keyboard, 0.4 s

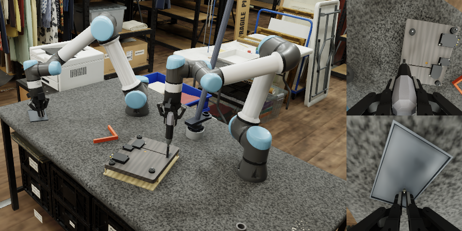R -666 1002 1920, 20 97 -17, 63 1 77, 8. L 57 775 1507, 1 100 -2, -97 1 24, 32. Camera 1032, 4 44 90, 100 -9 0

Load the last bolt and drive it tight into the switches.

L> x10
